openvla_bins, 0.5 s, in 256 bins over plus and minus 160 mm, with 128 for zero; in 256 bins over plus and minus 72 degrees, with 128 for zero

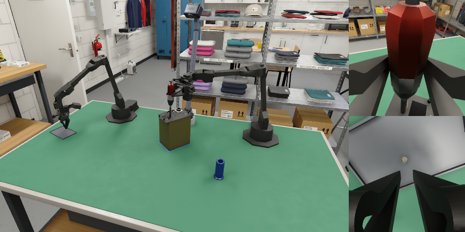R -679 67 1434, 1 89 47, -59 -37 72, 14. L -19 -108 1150, -63 57 -52, -75 -32 57, 33. Camera 1507, 0 -89 -45

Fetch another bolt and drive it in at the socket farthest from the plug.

128 128 128 128 128 128 53 128 128 128 128 128 128 87
